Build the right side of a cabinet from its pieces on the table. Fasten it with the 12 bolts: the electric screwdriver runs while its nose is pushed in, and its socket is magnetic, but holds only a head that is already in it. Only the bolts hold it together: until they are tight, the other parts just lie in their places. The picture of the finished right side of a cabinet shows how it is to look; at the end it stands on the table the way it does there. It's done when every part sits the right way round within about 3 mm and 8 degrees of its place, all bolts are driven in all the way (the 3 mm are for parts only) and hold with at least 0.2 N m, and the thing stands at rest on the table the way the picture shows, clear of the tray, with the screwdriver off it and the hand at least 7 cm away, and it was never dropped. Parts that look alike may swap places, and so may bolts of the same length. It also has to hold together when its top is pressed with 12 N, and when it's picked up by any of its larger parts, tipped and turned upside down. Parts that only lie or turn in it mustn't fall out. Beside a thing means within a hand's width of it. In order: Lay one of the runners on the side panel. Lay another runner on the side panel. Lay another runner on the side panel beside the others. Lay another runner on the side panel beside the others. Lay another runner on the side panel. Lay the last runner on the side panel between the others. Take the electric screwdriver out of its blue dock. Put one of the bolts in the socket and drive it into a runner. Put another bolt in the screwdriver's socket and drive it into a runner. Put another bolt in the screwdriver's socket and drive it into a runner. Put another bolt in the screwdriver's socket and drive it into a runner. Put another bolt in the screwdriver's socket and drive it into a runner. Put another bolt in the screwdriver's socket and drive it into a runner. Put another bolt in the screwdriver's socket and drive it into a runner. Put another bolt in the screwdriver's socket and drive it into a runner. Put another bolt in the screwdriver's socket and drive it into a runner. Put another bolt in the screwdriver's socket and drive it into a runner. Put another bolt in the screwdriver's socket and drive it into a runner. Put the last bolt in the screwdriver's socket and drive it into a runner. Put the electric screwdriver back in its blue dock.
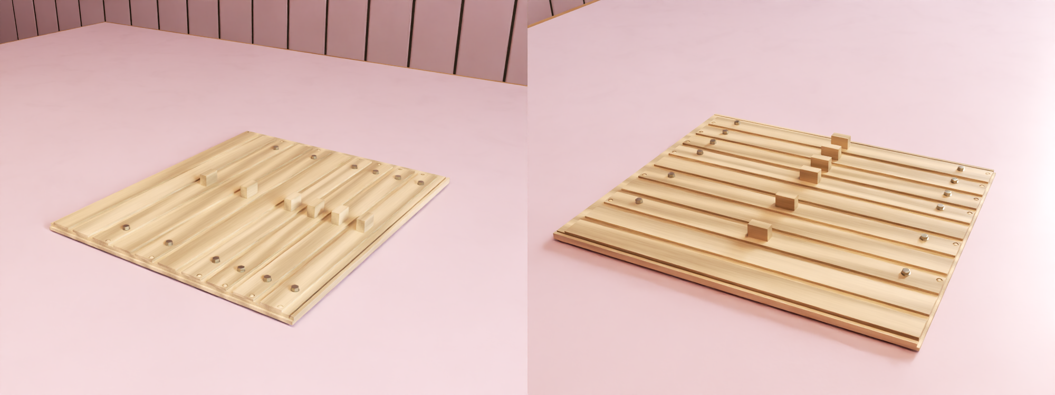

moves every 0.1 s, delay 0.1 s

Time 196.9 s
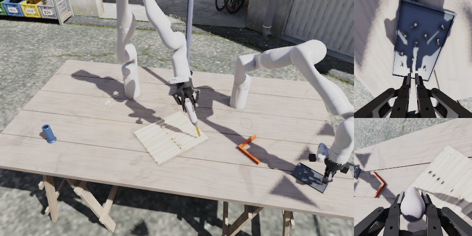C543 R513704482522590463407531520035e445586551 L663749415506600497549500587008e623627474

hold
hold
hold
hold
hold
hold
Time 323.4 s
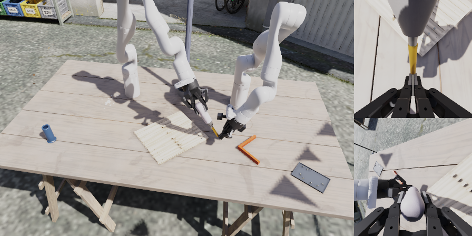C543 R526702478545579458414551504035e445587549 L553743474455589508516500599002e602599496

L498499501500500500508
hold
hold
hold
R500498500 L501500500
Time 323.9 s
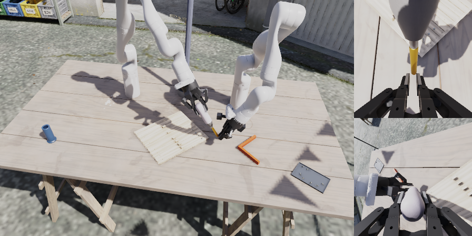C543 R527703478545579459413550502035e444588547 L553743475455589508516500599014e602599496

L503501499
L507502499
L512503498
L514503498
L511502498
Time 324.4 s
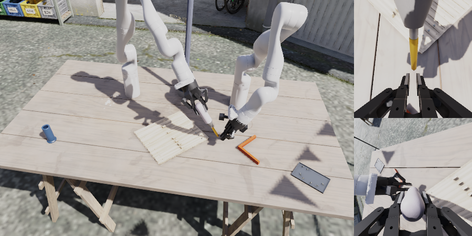C543 R527703478545579459414550502035e444587547 L557744474455589507516500599014e605600496

L506501500
L503501500
hold
hold
hold
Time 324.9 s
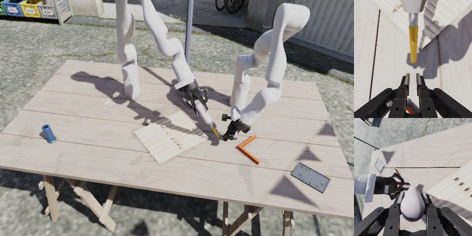C543 R527703478545579459414550502035e444587547 L559744474454589508516500599014e606600496

hold
hold
hold
hold
hold
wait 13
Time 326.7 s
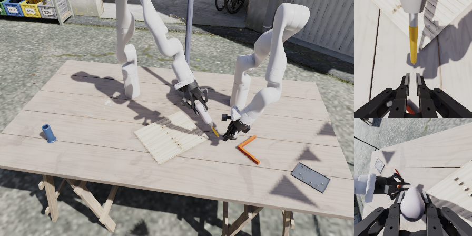C543 R527703478545579459414550502035e444587547 L559744474455589508516500599014e606600496

hold
hold
hold
hold
hold
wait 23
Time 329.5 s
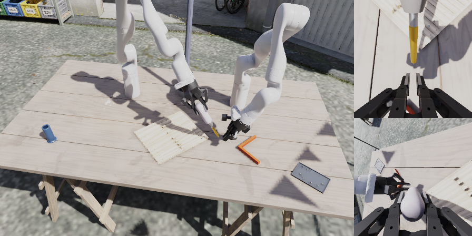C543 R527703478545579459414550502035e444587547 L559744474455589508516500599014e606600496

hold
hold
hold
hold
hold
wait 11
